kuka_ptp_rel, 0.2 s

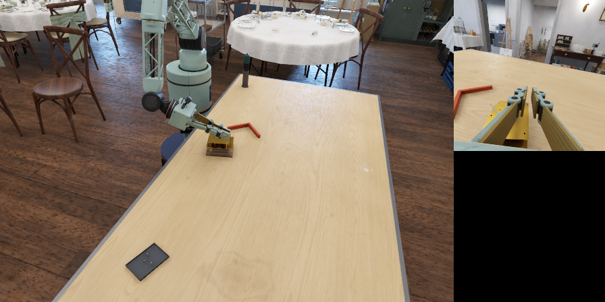R joints 103 51 109 83 69 -159, 171 -786 131, 90 -22 -38, -23 -97 0, 13. Torso joints 50. Base. Camera 69 -1916 867, 8 80 -59, 100 -8 2

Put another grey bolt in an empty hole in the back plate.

PTP_REL {A1 0.01, A2 -1.12, A3 0.24, A4 -0.26, A5 -0.01, A6 0.90}
GRIP(14.5)
